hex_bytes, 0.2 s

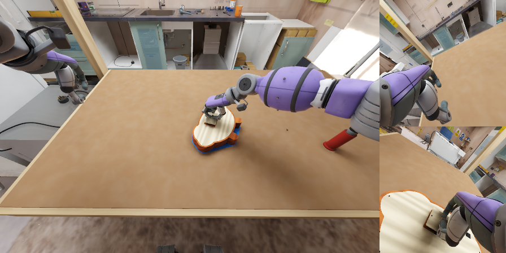R 102 437 419, 0 100 1, -91 -1 42, 0, tips 18 35 106, 19 54 108, 6 44 66, -10 42 59. L -295 223 302, 0 100 0, 35 0 -94, 24, tips 16 -20 106, 17 -74 108, 7 -44 74, -10 -40 66. Base. Head 0 50. Camera 1254, 0 77 64, 100 0 0

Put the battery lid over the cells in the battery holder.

80680981A771862801FEF800800800800800800800800800800800800800800800800800800C1B800800800800800800800800800800800800800800800800800
